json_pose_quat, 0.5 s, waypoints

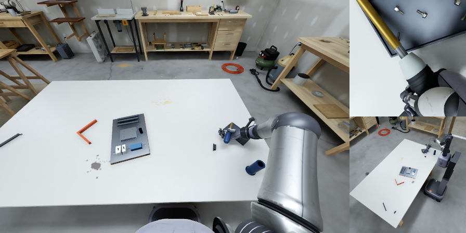R 538 -281 817, 57 82 -8, -20 4 -98, 0, tips 14 56 98, 17 60 104, 4 32 102, -10 45 101. Base. Head 0 50. Camera 128 -2 1419, 65 0 -76, 0 -100 0
{"arm": {"position": [0.538, -0.281, 0.817], "rotation": [0.663, -0.678, 0.284, -0.143], "gripper": 0.000, "thumb": [0.014, 0.056, 0.098], "index": [0.017, 0.060, 0.104], "middle": [0.004, 0.032, 0.102], "ring": [-0.010, 0.045, 0.101]}, "base": [0.000, 0.000, 0.000], "head": [-0.001, 0.866]}

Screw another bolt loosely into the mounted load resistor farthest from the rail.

{"arm": {"position": [0.529, -0.280, 0.842], "rotation": [0.662, -0.680, 0.282, -0.141], "thumb": [0.015, 0.067, 0.090], "index": [0.017, 0.052, 0.103], "middle": [0.004, 0.030, 0.100], "ring": [-0.010, 0.044, 0.100]}}
